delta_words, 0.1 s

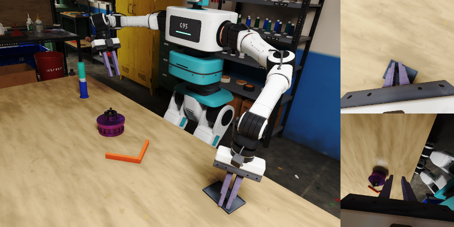R -249 396 1165, 30 89 -34, 75 0 66, 30. L 198 559 536, -12 99 -5, -94 -9 34, 10. Base. Camera 1337, 3 46 89, 100 -6 0

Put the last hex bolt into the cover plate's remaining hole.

R left 3 up 1 away 1 tipaway 1 cw 1 open 5 L up 2 tipaway 0 close 10 B500500500
